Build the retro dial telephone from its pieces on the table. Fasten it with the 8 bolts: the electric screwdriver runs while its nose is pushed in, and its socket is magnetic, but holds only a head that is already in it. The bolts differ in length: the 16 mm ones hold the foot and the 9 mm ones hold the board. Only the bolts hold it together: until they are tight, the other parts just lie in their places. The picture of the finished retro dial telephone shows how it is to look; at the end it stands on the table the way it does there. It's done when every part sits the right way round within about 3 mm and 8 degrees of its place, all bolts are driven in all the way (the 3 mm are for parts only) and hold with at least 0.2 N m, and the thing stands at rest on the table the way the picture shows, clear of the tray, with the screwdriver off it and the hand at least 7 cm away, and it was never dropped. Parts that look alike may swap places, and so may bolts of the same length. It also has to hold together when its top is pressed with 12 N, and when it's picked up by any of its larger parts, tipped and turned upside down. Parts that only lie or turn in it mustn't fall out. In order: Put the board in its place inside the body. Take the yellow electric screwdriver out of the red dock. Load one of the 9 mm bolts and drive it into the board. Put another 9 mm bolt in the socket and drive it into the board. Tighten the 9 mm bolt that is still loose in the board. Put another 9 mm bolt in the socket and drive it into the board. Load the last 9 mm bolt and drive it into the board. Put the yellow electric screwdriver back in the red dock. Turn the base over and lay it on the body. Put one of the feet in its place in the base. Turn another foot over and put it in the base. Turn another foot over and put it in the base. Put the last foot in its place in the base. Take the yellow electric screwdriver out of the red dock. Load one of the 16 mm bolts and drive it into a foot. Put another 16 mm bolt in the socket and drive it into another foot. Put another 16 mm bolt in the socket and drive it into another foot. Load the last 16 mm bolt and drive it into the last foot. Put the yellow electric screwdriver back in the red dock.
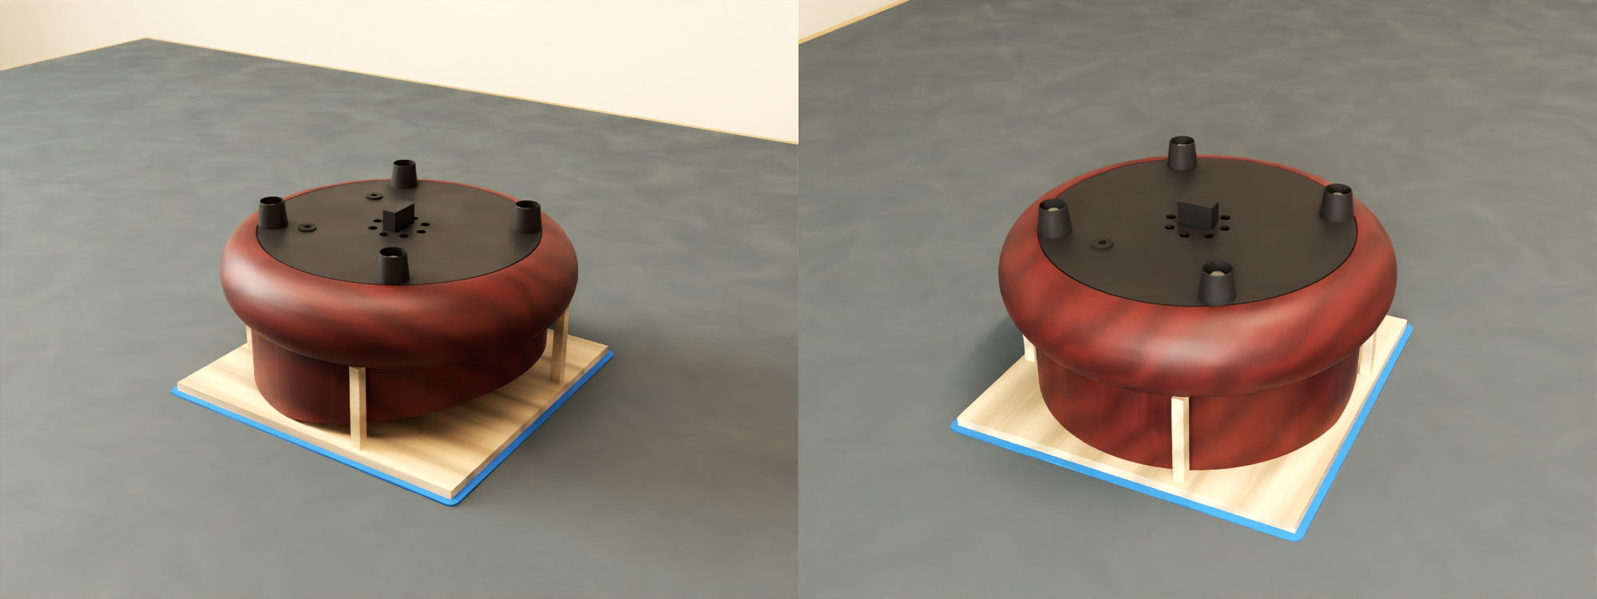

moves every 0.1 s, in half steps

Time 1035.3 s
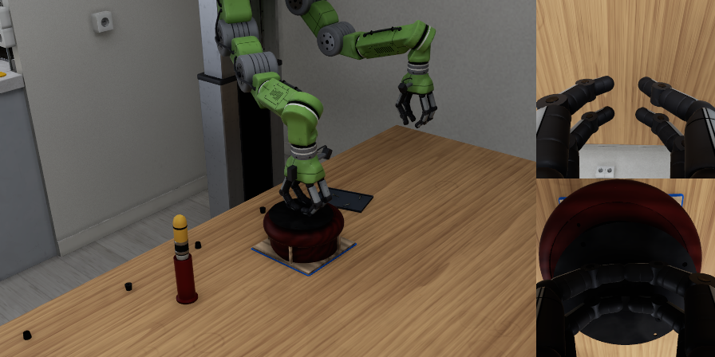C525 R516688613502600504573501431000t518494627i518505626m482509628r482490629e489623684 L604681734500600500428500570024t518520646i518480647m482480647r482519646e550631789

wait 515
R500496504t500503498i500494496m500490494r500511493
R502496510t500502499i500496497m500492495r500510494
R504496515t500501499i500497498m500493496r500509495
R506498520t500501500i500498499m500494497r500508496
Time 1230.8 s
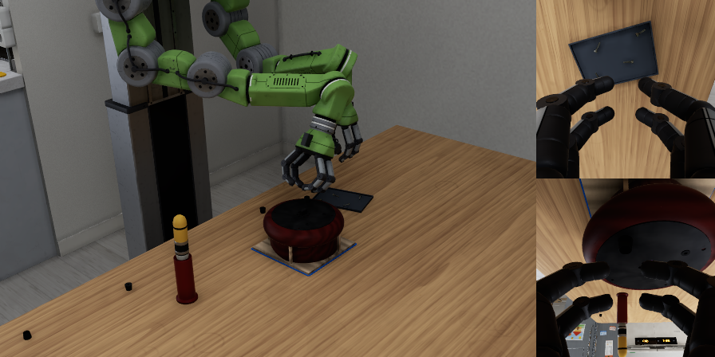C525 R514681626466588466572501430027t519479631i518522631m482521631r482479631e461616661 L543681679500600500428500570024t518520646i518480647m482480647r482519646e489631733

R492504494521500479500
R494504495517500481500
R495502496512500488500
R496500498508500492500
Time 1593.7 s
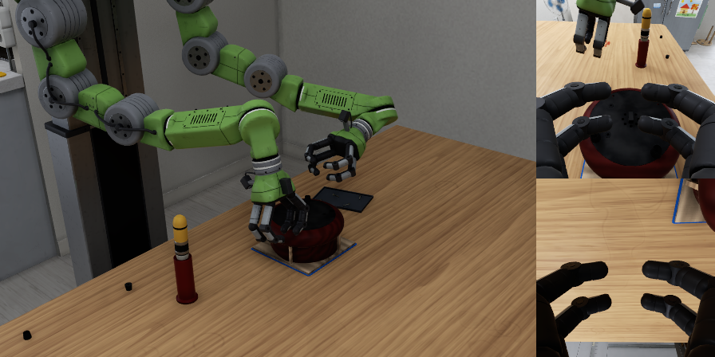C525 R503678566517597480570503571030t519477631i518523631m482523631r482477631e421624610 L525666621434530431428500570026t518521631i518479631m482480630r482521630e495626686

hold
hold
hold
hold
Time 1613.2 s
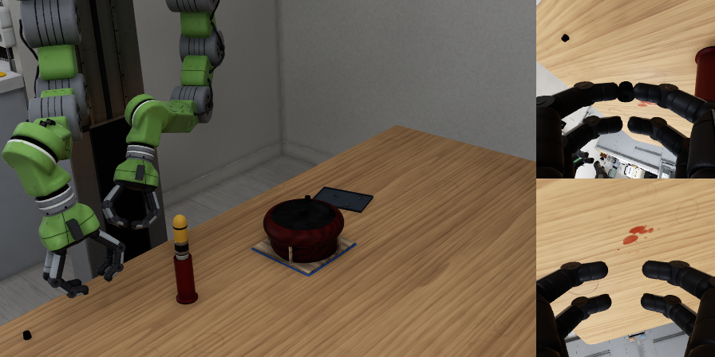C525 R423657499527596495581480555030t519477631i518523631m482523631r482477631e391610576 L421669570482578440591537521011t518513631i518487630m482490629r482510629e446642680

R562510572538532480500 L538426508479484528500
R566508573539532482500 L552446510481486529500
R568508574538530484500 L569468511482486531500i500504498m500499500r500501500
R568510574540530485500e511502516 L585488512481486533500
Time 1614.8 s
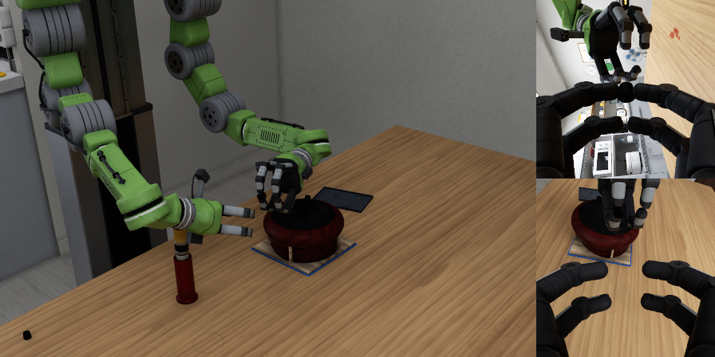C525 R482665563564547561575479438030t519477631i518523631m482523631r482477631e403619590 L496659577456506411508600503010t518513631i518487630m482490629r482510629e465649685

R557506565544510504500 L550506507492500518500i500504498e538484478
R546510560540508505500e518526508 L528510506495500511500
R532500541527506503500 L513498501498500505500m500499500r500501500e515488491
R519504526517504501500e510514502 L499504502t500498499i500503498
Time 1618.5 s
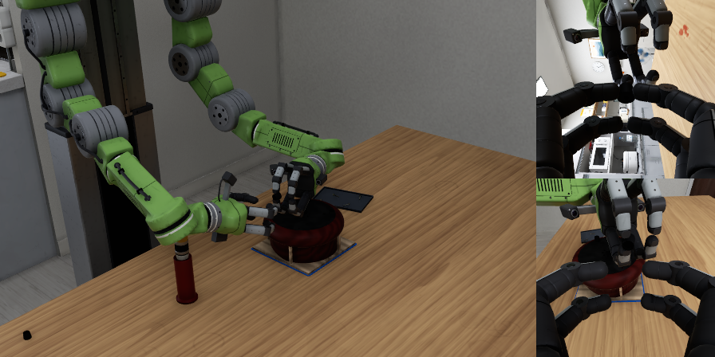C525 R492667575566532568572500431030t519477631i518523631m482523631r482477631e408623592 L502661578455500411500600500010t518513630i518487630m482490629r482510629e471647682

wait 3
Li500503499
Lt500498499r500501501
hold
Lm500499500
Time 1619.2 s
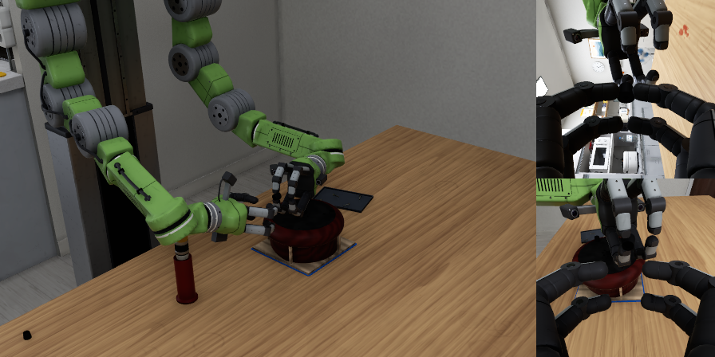C525 R492667575566532568572500431030t519477631i518523631m482523631r482477631e408623592 L502661578455500411500600500010t518513631i518487630m482490629r482510629e471647682

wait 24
Li500504498
hold
hold
hold
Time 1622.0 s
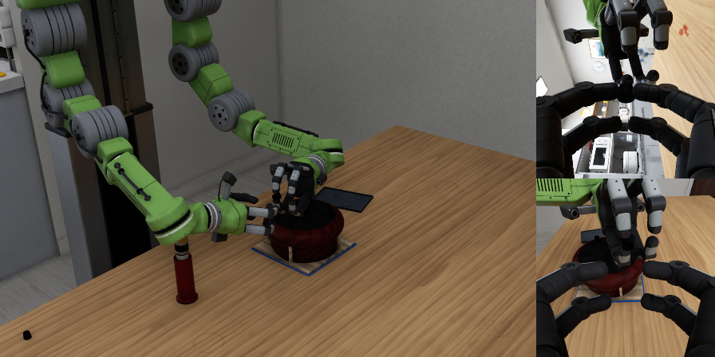C525 R492667575566532568572500431030t519477631i518523631m482523631r482477631e408623592 L502661578455500411500600500010t518513631i518487630m482489629r482510629e471647682

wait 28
R501498503
R508498508
R513498515t500502499i500499499m500499499r500502499e504514506
R522496525t500504499i500495498m500495498r500505498 Le500500500
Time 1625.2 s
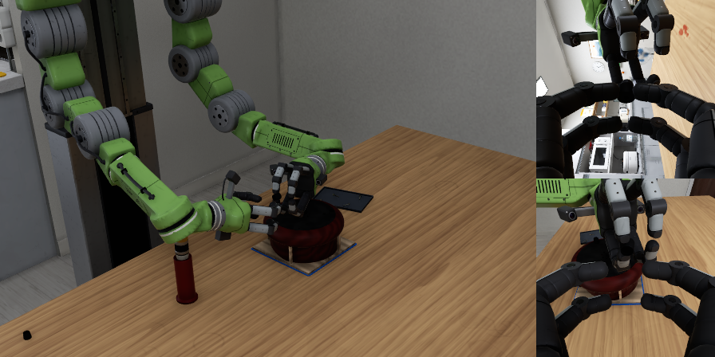C525 R495667577566532568572500431028t519478630i518522630m482522630r482478631e408625593 L502661578455500411500600500010t518513631i518487630m482489629r482510629e471648682

R525496528t500504499i500494498m500494498r500506498e506520516
R522496525t500504499i500494498m500494498r500506498 Le501494498
R517500521t500503499i500496499m500496499e505512509
R512496512499500497500t500499501i500502502m500503502r500497502 Le503492499
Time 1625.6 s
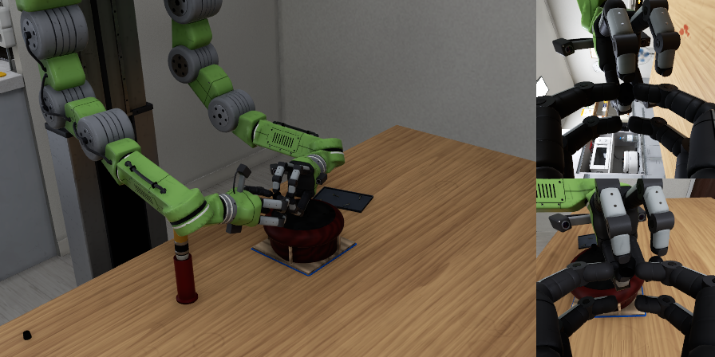C525 R499666582566532568572499431018t519483629i518516628m482516628r482484628e409627595 L502661578455500411500600500010t518513631i518487630m482489629r482510629e471648682

R505502509r500496502
hold
hold
Rt500502500i500499500m500499500r500501500
Rt500503499i500497499m500497499r500503499
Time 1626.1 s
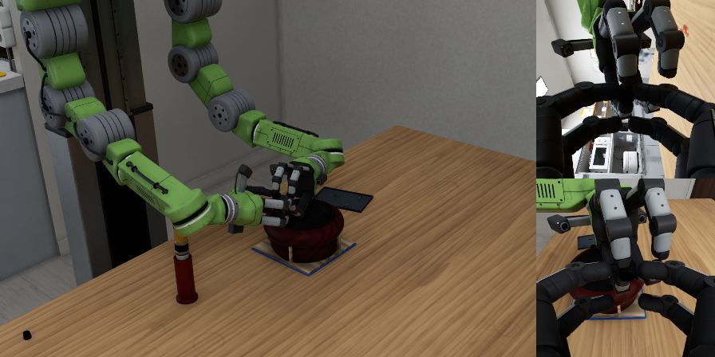C525 R500666582566532568572499431022t519481630i518519630m482520630r482481630e409627596 L502661578455500411500600500010t518513631i518487630m482489629r482510629e471648682

Rt500504499i500495498m500495498r500505498
Rt500504499i500494498m500494498r500506498
Rt500503499i500495498m500495498r500505498
Rt500503499
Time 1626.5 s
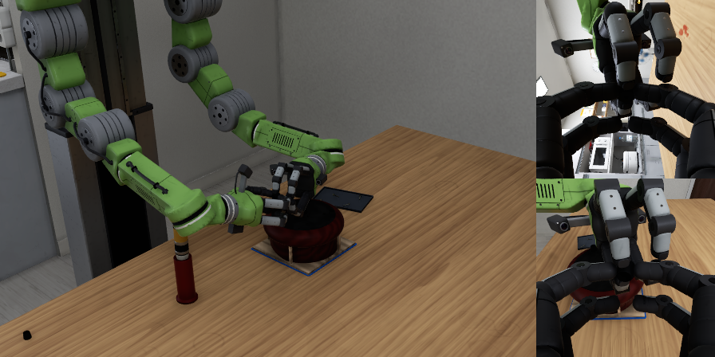C525 R500666582566532568572499431013t519486629i518514629m482514628r482487628e409627596 L502661578455500411500600500010t518513631i518487630m482489629r482510629e471648682

Rt500499501i500502502m500501502r500499502 Lm500501500
Ri500500501m500501502r500499502
Rt500501500i500496499m500498500r500502500
Rt500500501i500499501m500501501r500499501
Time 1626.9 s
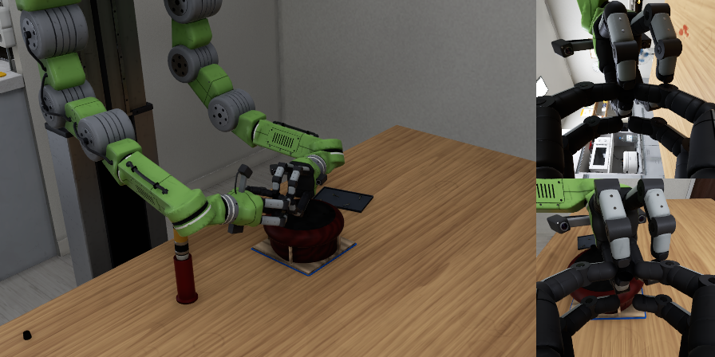C525 R500666582566532568572499431013t519485630i518515630m482513629r482487629e409627596 L502661578455500411500600500010t518513631i518487630m482490629r482510629e471648682

Rt500502501i500501501m500499501r500500501
Rt500501500i500498500m500499500r500501500
Rt500503498i500494497m500495498r500505498 Lm500499500
Rt500503497m500495497r500506497
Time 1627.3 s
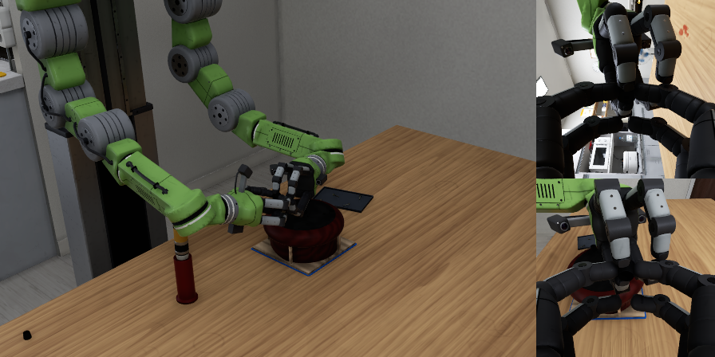C525 R500666582566532568572499431011t519487630i518514630m482511629r482489629e409627596 L502661578455500411500600500010t518513631i518487630m482490629r482510629e471648682

Rt500504498i500493497m500495498r500505498
Ri500494498
Rt500503500i500495498m500499500r500501500 Lm500501500
Rt500502500i500496498m500501501r500499501 Lr500499500
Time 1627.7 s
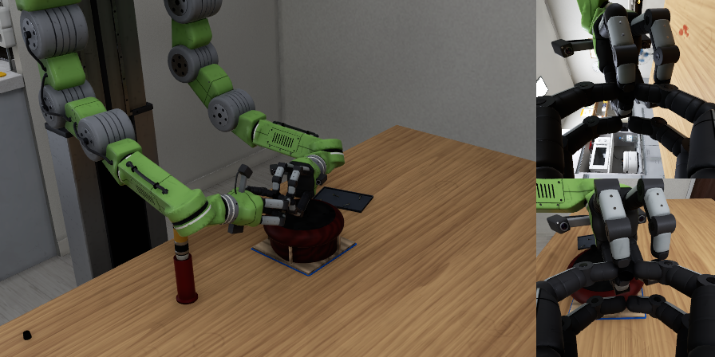C525 R500666582566532568572499431011t519487630i518514630m482508628r482492628e409627596 L502661578455500411500600500010t518513631i518487630m482490629r482510629e471648682

Rt500501500i500497499m500503502r500497502
hold
Rt500500499i500498499m500503501r500497501
Lm500499500r500501500
hold
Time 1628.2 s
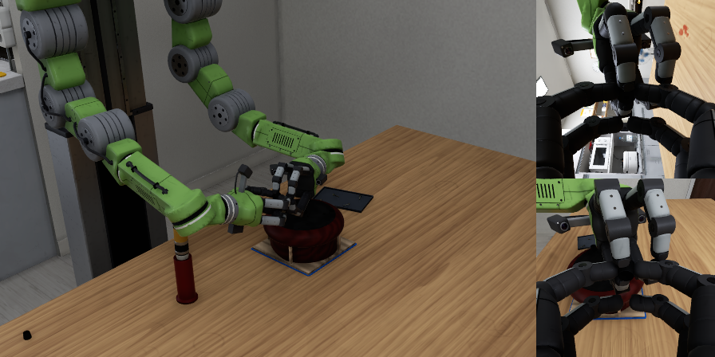C525 R500666582566532568572499431012t519487630i518515631m482511630r482489629e409627596 L502661578455500411500600500010t518513631i518487630m482490629r482510629e471648682

Ri500499499 Li500503499
Rt500500501m500501501r500499501
Rt500501500 Li500504498
Ri500497499m500499500r500501500 Lm500501500
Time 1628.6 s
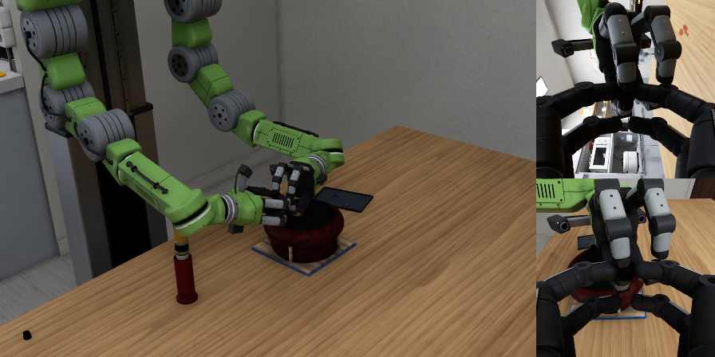C525 R500666582566532568572499431012t519487631i518515630m482512630r482488630e409627596 L502661578455500411500600500010t518513631i518487630m482489629r482510629e471648682

Lr500499500
Rt500502499 Lr500499499
hold
Rt500501500
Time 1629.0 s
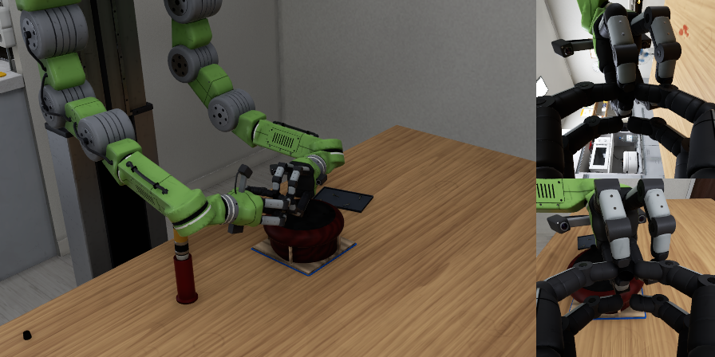C525 R500666582566532568572499431012t519487630i518515630m482511630r482489630e409627596 L502661578455500411500600500010t518513631i518487630m482490629r482510629e471648682

Ri500498500m500501500r500499500
Lr500501500
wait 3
Lr500499500
Lt500497499
hold
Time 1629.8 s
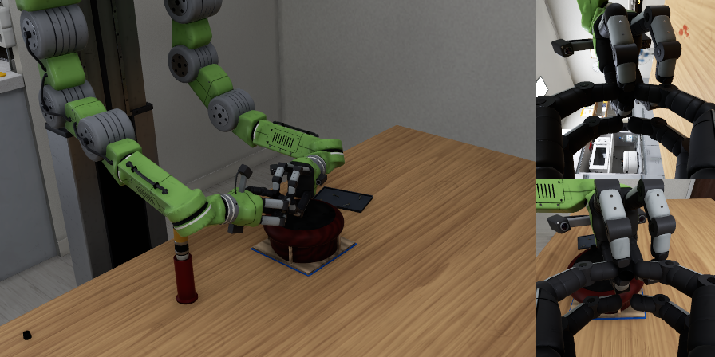C525 R500666582566532568572499431012t519487631i518515631m482512630r482488630e409627596 L502661578455500411500600500010t518513631i518487630m482490629r482510629e471648682

hold
hold
Lr500501501
Lt500498499i500503499m500499500
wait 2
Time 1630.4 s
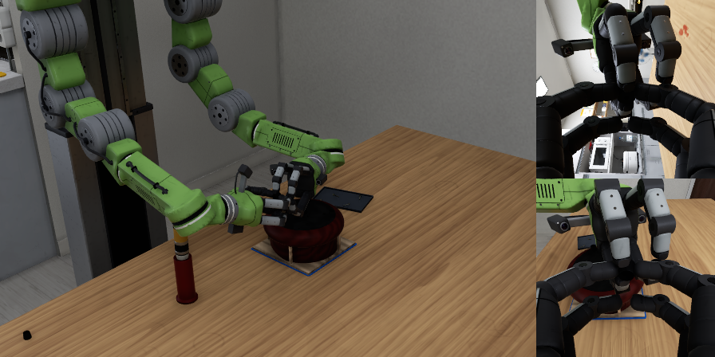C525 R500666582566532568572499431012t519487631i518515631m482512630r482488630e409627596 L502661578455500411500600500010t518513631i518487630m482489629r482510629e471648682

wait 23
Li500502499
hold
Lt500497498
Li500503499
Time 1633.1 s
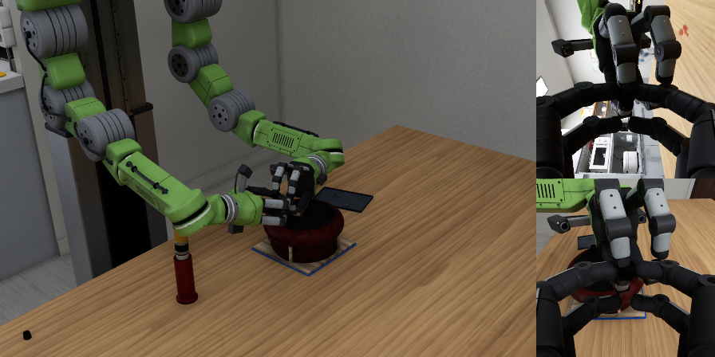C525 R500666582566531568572499431012t519487631i518515631m482512630r482488630e409627596 L502661578455500411500600500010t518513630i518487630m482489629r482510629e471648682

hold
Li500504499m500501500r500499500
Lr500499499
Li500505498
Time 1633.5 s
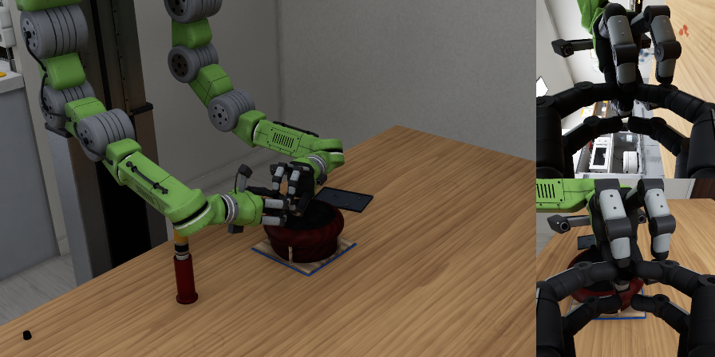C525 R500666582566532568572499431012t519487631i518515631m482512630r482488630e409627596 L502661578455500411500600500010t518513630i518487630m482490629r482509629e471648682

hold
Li500504498
Lr500501500
Li500503499
Lt500498499m500499500
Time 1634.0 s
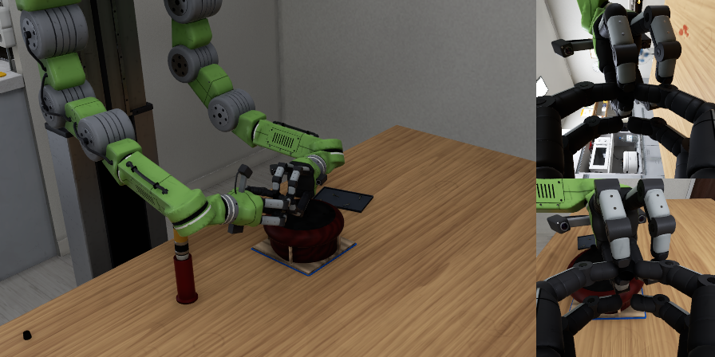C525 R500666582566532568572499431012t519487631i518515631m482512630r482488630e409627596 L502661578455500411500600500010t518513630i518487630m482490629r482510629e471648682

hold
hold
Li500504498
Lt500497499m500501500r500499500
Lt500498499i500503499
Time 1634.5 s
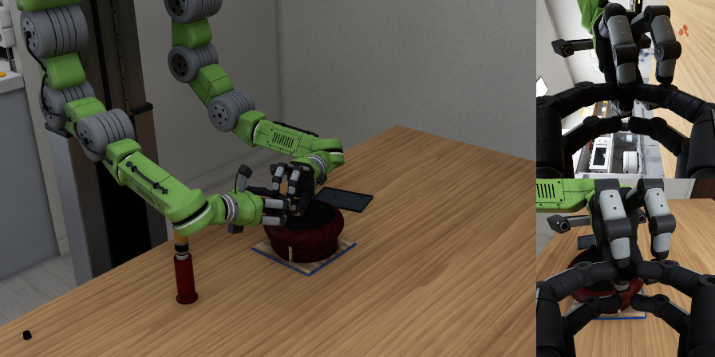C525 R500666582566532568572499431012t519487631i518515631m482512630r482488630e409627596 L502661578455500411500600500010t518513630i518487630m482490629r482510629e471648682

Lt500499500i500501500m500501500r500499500
Lt500501500i500499500m500499500r500501500
Lt500502500i500498500m500497500r500503500
Lt500502500i500498500m500496500r500504500
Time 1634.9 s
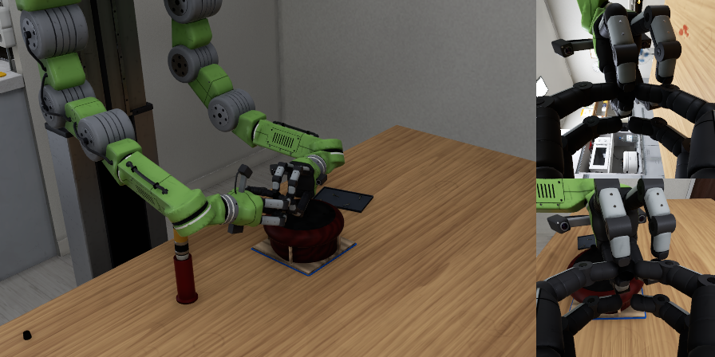C525 R500666582566532568572499431012t519487631i518515631m482512630r482488630e409627596 L502661578455500411500600500013t518515631i518486630m482489629r482511629e471648682

Lt500503500i500497500m500496500r500504500
Lt500507501i500494500m500493501r500507501
Lt500506500m500493501r500507501
Lm500494501r500506501
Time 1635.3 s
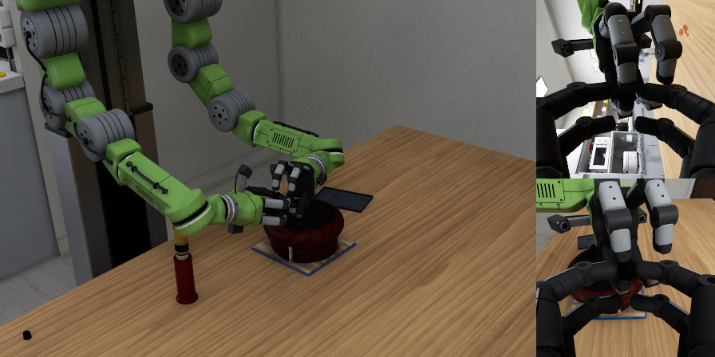C525 R500666582566532568572499431012t519487631i518515631m482512630r482488630e409627596 L502661578455500411500600500025t518521631i518480630m482482630r482518630e471648682

Lt500501499r500504501
hold
hold
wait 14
L502498505
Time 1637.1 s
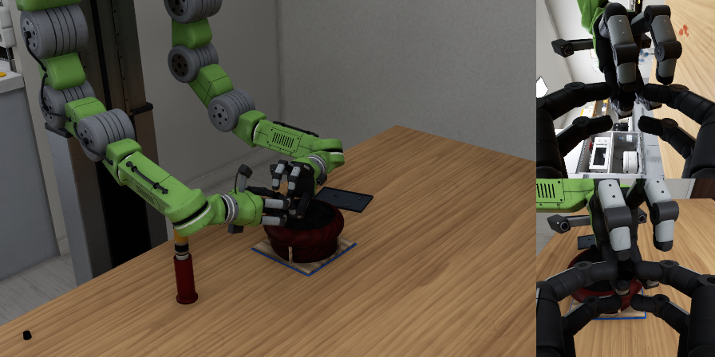C525 R500666582566532568572499431012t519487631i518515631m482512630r482488630e409627596 L502661578455500411500600500026t518521630i518479631m482480630r482521630e471648682

L507498510
R496498500499500502500 L516498518501500498500
R495498498 L526500529503500497500
R491502500493500506500 L539498541511500494500
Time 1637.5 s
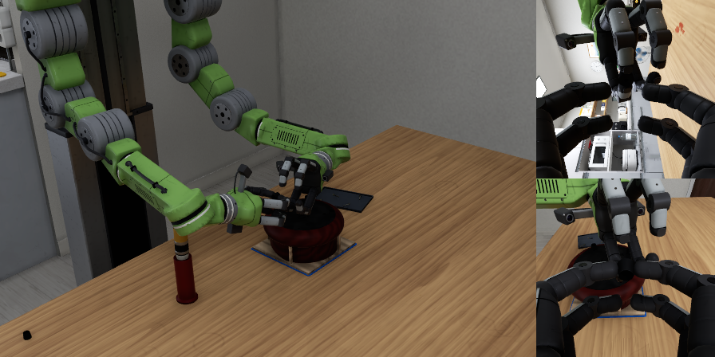C525 R499666581566533568572499431012t519487631i518515631m482512630r482488630e409627596 L507661583455503411501600502026t518521630i518479630m482480630r482521630e472647683

R488506508485500513500 L548496550523500488500
R490510522477500523500 L554494557535500481500
R492512533469500530500 L557494563546500477500
R495514541465500535500 L562492567553500473500
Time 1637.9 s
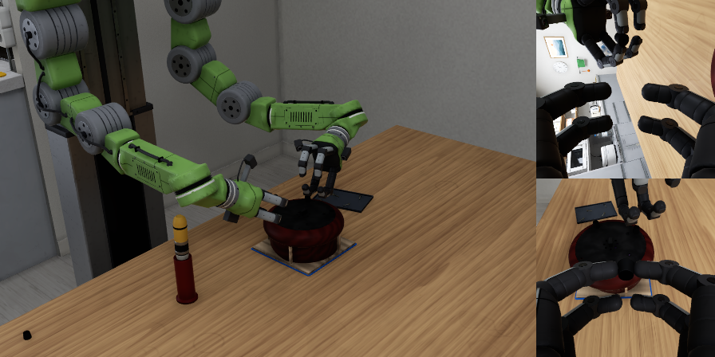C525 R497670586557557559572499431012t519487631i518515631m482512630r482488630e407626602 L520661596458534416516594530026t518521630i518479630m482480630r482521630e477643685

R496514544461500538500 L565492566556500472500
R496516542461500539500 L567492565559500471500
R496518542461500539500e513492534 L567492565559500471500
R496518544461498539500 L565492564559502471500
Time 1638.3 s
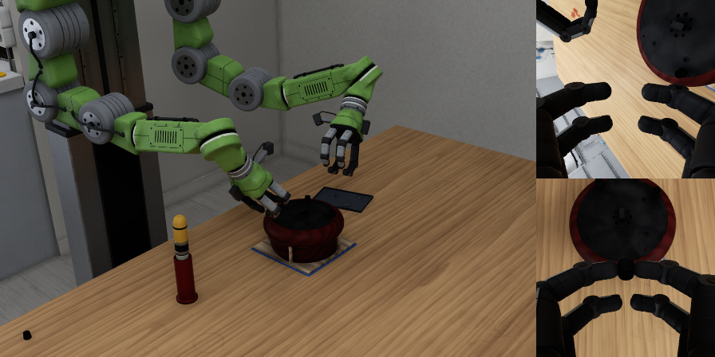C525 R496675595536586537572500430012t519487631i518515631m482512630r482488630e407624611 L535661611469573439533568565026t518521630i518479630m482480630r482521630e485634683

R496518544461498538500 L565492564560502470500
R496518544461500538500 L564492563560500470500
R497518547461500539500 L561492564558500469500
R497518547461500539500 L555492558554500472500
